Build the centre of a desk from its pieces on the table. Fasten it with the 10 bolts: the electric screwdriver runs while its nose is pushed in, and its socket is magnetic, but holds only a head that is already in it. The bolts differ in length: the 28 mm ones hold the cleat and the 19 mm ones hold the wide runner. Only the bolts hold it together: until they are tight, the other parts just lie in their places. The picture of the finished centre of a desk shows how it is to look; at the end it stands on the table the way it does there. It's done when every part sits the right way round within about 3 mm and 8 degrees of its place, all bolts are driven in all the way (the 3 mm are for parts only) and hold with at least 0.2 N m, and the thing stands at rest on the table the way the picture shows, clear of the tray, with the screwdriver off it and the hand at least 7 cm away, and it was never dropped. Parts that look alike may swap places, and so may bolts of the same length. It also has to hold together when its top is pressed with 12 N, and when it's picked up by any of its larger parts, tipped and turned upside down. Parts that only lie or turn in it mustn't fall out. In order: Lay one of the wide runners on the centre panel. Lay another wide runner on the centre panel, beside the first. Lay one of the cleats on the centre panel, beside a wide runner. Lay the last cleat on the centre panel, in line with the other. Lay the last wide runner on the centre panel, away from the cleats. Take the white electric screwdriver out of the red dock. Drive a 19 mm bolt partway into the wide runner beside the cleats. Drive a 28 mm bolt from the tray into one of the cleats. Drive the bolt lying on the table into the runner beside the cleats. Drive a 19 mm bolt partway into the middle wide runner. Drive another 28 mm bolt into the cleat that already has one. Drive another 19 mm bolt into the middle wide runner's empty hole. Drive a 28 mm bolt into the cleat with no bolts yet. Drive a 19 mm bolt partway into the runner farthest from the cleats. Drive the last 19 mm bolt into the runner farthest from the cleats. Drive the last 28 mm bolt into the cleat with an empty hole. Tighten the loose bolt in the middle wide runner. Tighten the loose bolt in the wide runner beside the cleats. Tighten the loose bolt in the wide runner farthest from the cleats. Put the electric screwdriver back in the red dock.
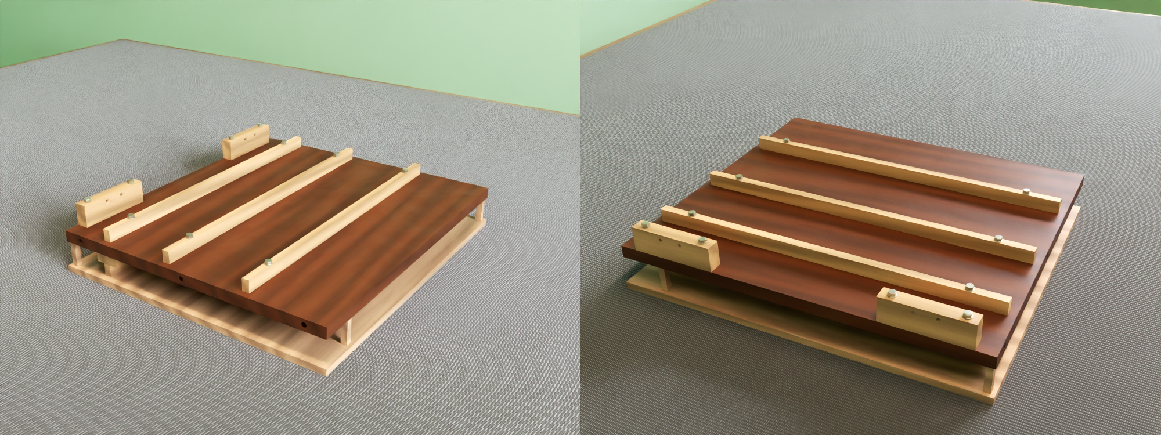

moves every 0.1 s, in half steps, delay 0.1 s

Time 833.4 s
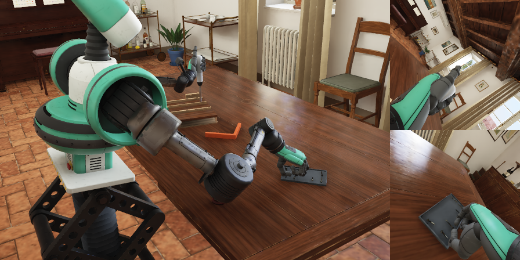C524 R573675531505600500600495494002t518535606i518560608m507543575r490540566l479539560e513625454 L509611700590475535538511408000t568406579i521464578m505471567r489473563l473467569e403607628

L500494500
L499482502
L497472501
L498464499
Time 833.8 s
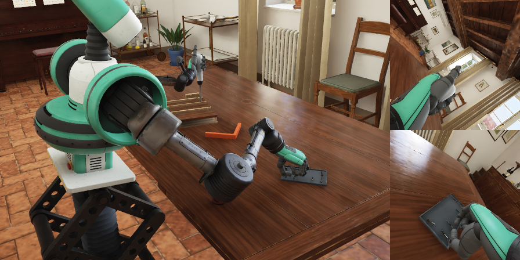C524 R573675532505600500600495494002t518535606i518560608m507543575r490540566l479539560e513625453 L510610700591475534538510408000t568406579i521464578m505471567r489473563l473467569e403607628

L499468496
L499478496
L500486500
L500494500
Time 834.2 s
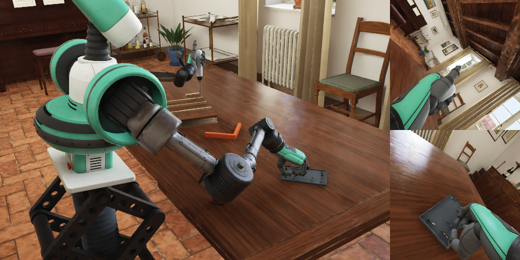C524 R573675531505600500600495494002t518535606i518560608m507543575r490540566l479539560e513625453 L509604700590475534538510408000t568406579i521464578m505471567r489473563l473467569e401605629

hold
hold
hold
hold
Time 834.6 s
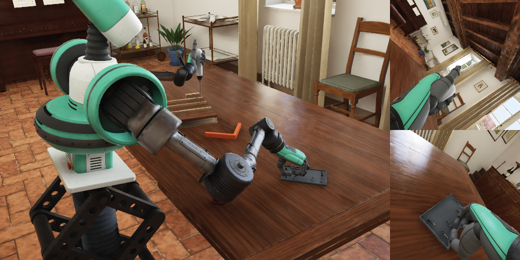C524 R573675532505600500600495494002t518535606i518560608m507543575r490540566l479539560e513625453 L509603700590475534538510408000t568406579i521464578m505471567r489473563l473467569e401605629

hold
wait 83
R500500500
R501502503
R505504504
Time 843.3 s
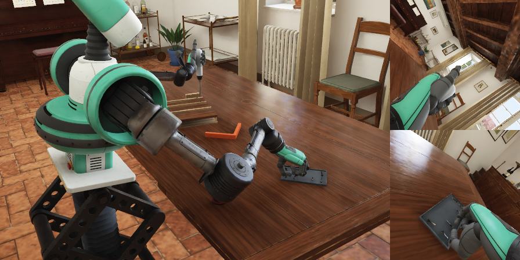C524 R573675532505600500600495493002t518535606i518560608m507543575r490540566l479539560e513625454 L509603700590475534538510408000t568406579i521464578m505471567r489473563l473467569e401605629

R507506505
R507508505
R503508503
R500510500
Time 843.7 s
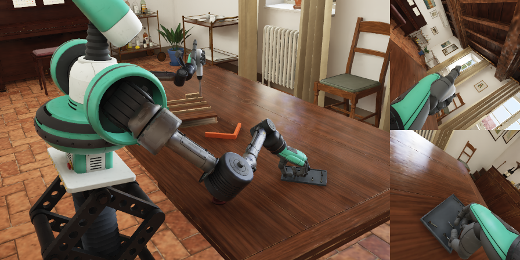C524 R575677533505600500600495494002t518535606i518560608m507543575r490540566l479539560e513625455 L509603700590475534538510408000t568406579i521464578m505471567r489473563l473467569e401605629

R498510499
R498508499
hold
hold
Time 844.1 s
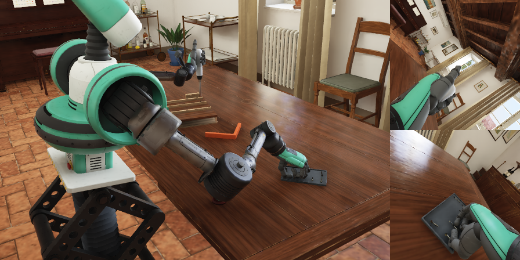C524 R575678533505600500600495494002t518535606i518560608m507543575r490540566l479539560e513626456 L509603700590475534538510408000t568406579i521464578m505471567r489473563l473467569e401605629

R500500500
Rt500499501
hold
Rt500499501
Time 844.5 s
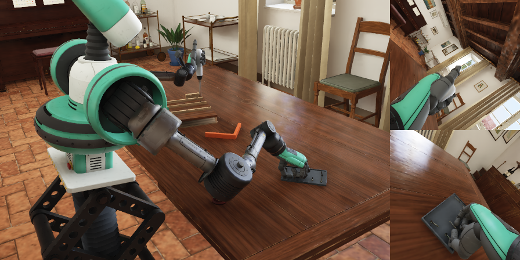C524 R575678533505600500600495494002t518535606i518560608m507543575r490540566l479539560e513626456 L509603700590475534538510408000t568406579i521464578m505471567r489473563l473467569e401605629

hold
hold
Rt500498501
hold
hold
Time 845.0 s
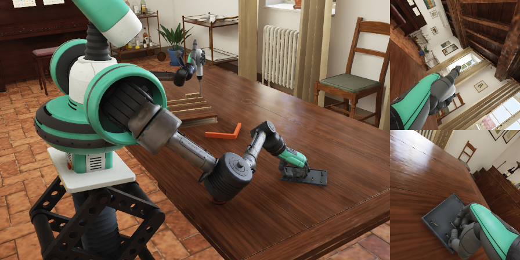C524 R575678533505600500600495494002t517535606i518560608m507543575r490540566l479539560e513626456 L509603700590475534538510408000t568406579i521464578m505471567r489473563l473467569e401605629

hold
hold
hold
hold
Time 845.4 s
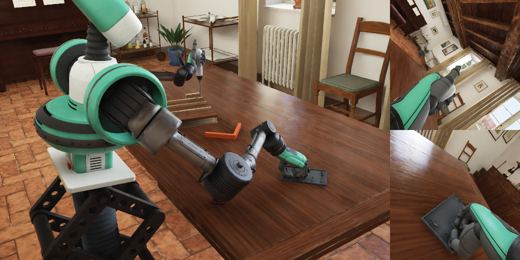C524 R575678533505600500600495494002t517535606i518560608m507543575r490540566l479539560e513626456 L509603700590475534538510408000t568406579i521464578m505471567r489473563l473467569e401605629

hold
R500502500
R500504500
Rt500500501i500499500
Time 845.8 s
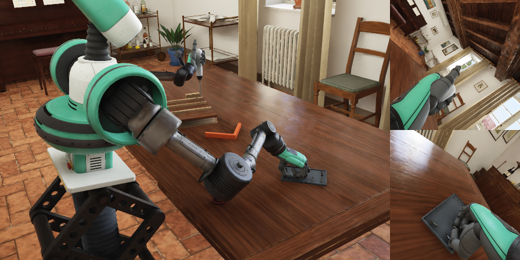C524 R575678533505600500600495494002t517535606i518560608m507543575r490540566l479539560e513626456 L509603700590475534538510408000t568406579i521464578m505471567r489473563l473467569e401605629

R499506497t500502499i500497499m500500499
Rt501508496i501492496m500500497r500500497l500500498
R501504498t502513493i502488493l501500497
Rt502510496i502491496m500500497r500500497
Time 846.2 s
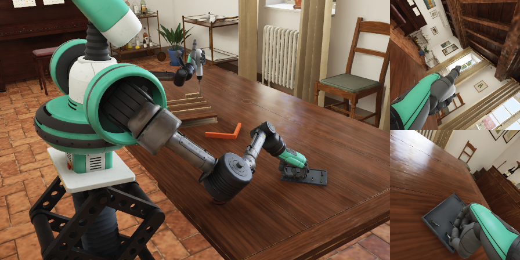C524 R575678533505600500600495494000t518540603i519554605m507543573r490540565l479539558e513626456 L509603700590475534538510408000t568406579i521464578m505471567r489473563l473467569e401605629

R500502500t501505499i501496499m500500497r500500497l501501497
R500504500t500501500i500499500m500500497r500500497
Rt500499500i499500500m500500497r500500497l500500498
Rt500498501i499501501m500500497r500500497l500500498
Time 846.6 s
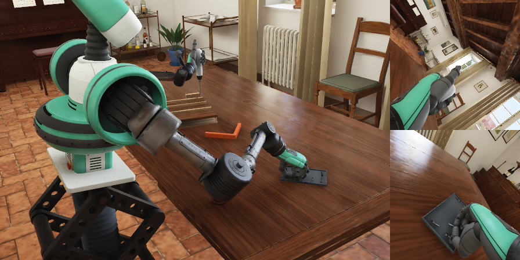C524 R575678533505600500600495494000t518540604i519554606m507544569r490540561l479540555e513626456 L509603700590475534538510408000t568406579i521464578m505471567r489473563l473467569e401605629

R499506497i499502501m500500497r500501498
Rt500500501i500500501m500501499l500501499
Rt500501501i500499501r499501500l500501500
Rm500500501r499501501l500500501
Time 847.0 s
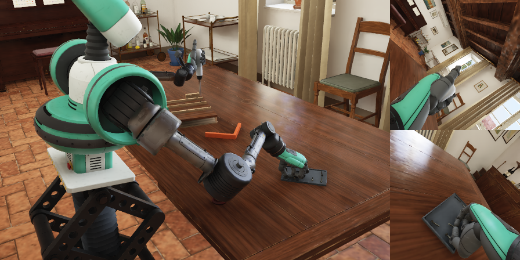C524 R575678533505600500600495494000t518540604i519554605m507544566r490541559l479540553e513626456 L509603700590475534538510408000t568406579i521464578m505471567r489473563l473467569e401605629

Rt500501500m500500502r500500502l500500502
Rt500502500m500499503r500500502
Rr500500502l500500502
hold
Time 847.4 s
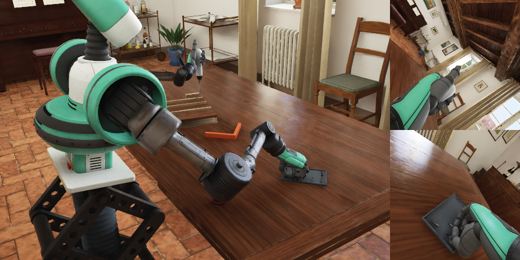C524 R575678533505600500600495494000t518540604i519554606m507543569r490541561l479540555e513626456 L509603700590475534538510408000t568406579i521464578m505471567r489473563l473467569e401605629

Ri500498500
Rm500500501
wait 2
Re435574534
hold
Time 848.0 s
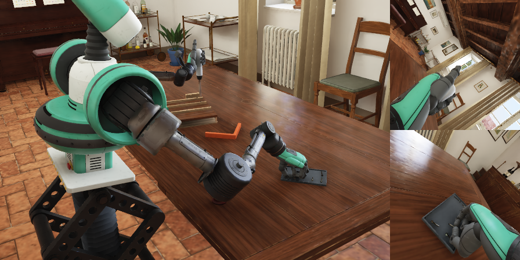C524 R575678533506600500600494494000t517540605i519554606m507543570r490541562l478540556e513626456 L509603700590475534538510408000t568406579i521464578m505471567r489473563l473467569e401605629

R500508489
hold
hold
hold
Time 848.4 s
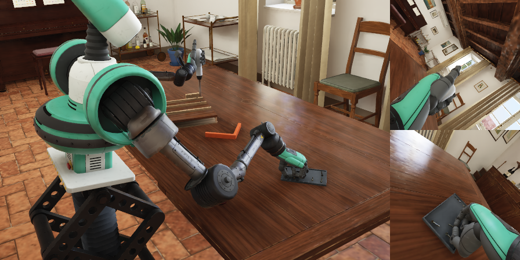C524 R575678533505600500600495494000t517541604i519554606m507543570r490541562l478540556e505635460 L509603700590475534538510408000t568406579i521464578m505471567r489473563l473467569e401605629

hold
hold
R501500496
R501492496
R501484496
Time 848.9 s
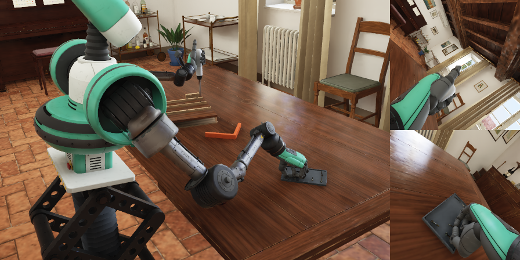C524 R575678533505600500600495494000t517541605i519554606m507543570r490541562l478540556e505635460 L509603700590475534538510408000t568406579i521464578m505471567r489473563l473467569e401605629

R501478498t501502500i501497499
R500484500t501503499
Rt501504499i501496498
Rt500505498i500495497m500501499
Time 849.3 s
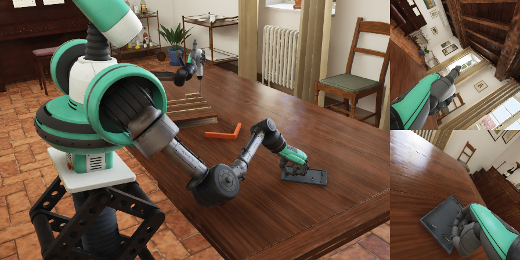C524 R575675533505600500600495494000t518541605i520553607m507543570r490541562l478540556e505635460 L509603700590475534538510408000t568406579i521464578m505471567r489473563l473467569e401605629

Rr500500499l501500499
Rt501506497i501494496
Ri502493496m500500499
Rt501507496i502492495r500500499l500500499
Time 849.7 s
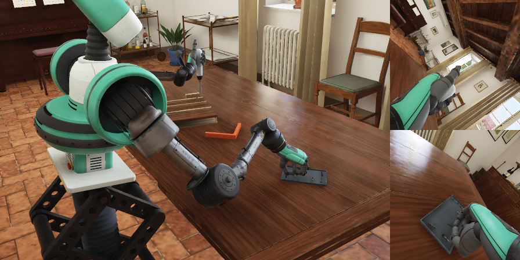C524 R575675533505600500600495494000t518541605i519554607m507544569r490541561l479540555e505635460 L509603700590475534538510408000t568406579i521464578m505471567r489473563l473467569e401605629

Rt501508496m500500499
Rt501508495i500491494m500500499r500500499
Rt501509495m500500498l500500499
Rt501510494r500501499
